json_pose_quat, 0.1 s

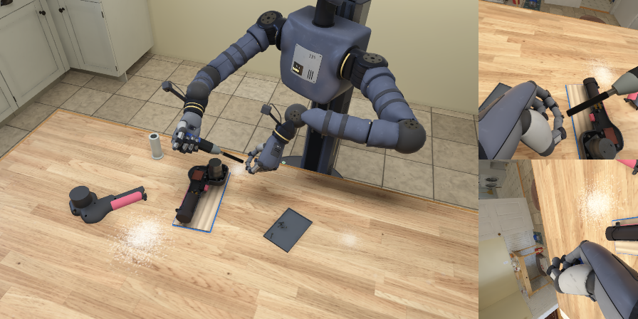R 739 74 315, 48 86 20, 60 -15 -79, 0, tips 35 65 102, 20 40 67, 5 37 69, -9 31 65, -22 29 64. L 560 141 175, 28 -64 -71, -72 -63 29, 0, tips 18 -40 107, 19 -51 108, 7 -45 62, -10 -43 56, -22 -42 51. Base. Camera 1151 725 1016, -49 -52 -70, -73 69 0
{"right": {"position": [0.739, 0.074, 0.315], "rotation": [0.651, -0.631, -0.041, -0.420], "gripper": 0.000, "thumb": [0.035, 0.065, 0.102], "index": [0.020, 0.040, 0.067], "middle": [0.005, 0.037, 0.069], "ring": [-0.009, 0.031, 0.065], "little": [-0.022, 0.029, 0.064]}, "left": {"position": [0.560, 0.141, 0.175], "rotation": [0.269, 0.862, -0.337, 0.265], "gripper": 0.000, "thumb": [0.018, -0.040, 0.107], "index": [0.019, -0.051, 0.108], "middle": [0.007, -0.045, 0.062], "ring": [-0.010, -0.043, 0.056], "little": [-0.022, -0.042, 0.051]}, "base": [0.000, 0.000, 0.000]}

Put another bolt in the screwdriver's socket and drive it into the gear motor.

{"right": {"position": [0.738, 0.074, 0.316], "rotation": [0.651, -0.633, -0.039, -0.417], "thumb": [0.034, 0.069, 0.100], "index": [0.020, 0.046, 0.054], "middle": [0.005, 0.044, 0.053], "ring": [-0.010, 0.043, 0.056], "little": [-0.022, 0.039, 0.049]}, "left": {"position": [0.559, 0.141, 0.175], "thumb": [0.021, -0.052, 0.101], "index": [0.022, -0.037, 0.096], "ring": [-0.010, -0.042, 0.056]}}
